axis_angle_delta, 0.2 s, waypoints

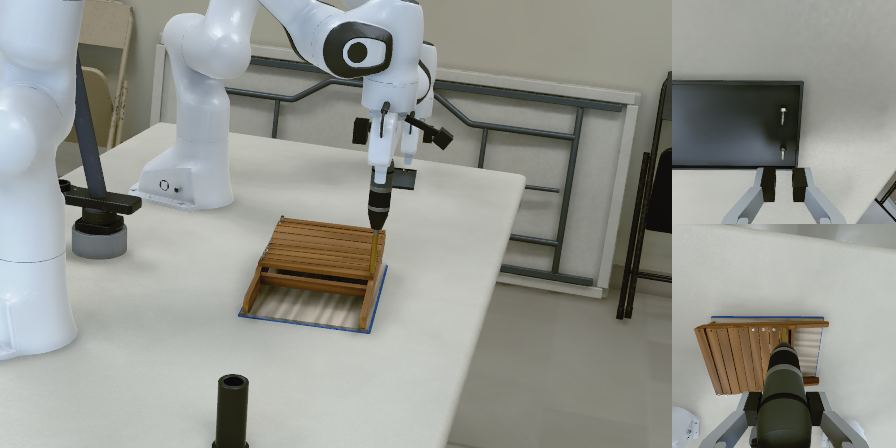R 525 -40 245, 0 0 -100, 11 -99 0, 37. L 436 769 40, 0 0 -100, -14 99 0, 14. Camera 830 -1692 751, -21 92 -34, 97 25 8

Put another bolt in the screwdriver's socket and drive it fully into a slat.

right position: 0.0 0.0 -0.4; rotation: 0.83 -0.56 -0.01 0.3; gripper: 0.1
